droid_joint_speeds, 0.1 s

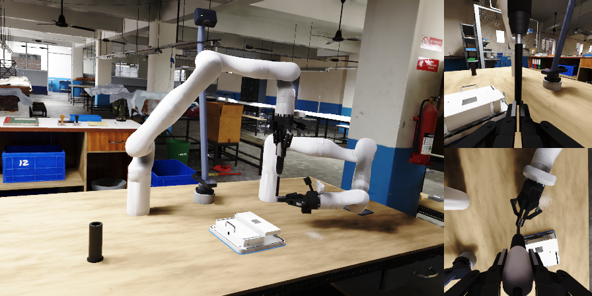R joints 47 39 -35 56 22 89 5, 325 166 308, 1 1 -100, 98 -18 1, 34. L joints -50 89 -55 99 -4 71 125, 341 188 107, -50 -87 -5, -87 50 0, 3. Camera 1456 -725 551, -86 47 -18, 47 88 8

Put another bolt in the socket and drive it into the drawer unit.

[0.03, -0.01, 0.00, -0.13, -0.01, 0.13, 0.02, 1.00, 0.00, 0.00, 0.00, -0.01, 0.00, 0.02, 0.00, 1.00]
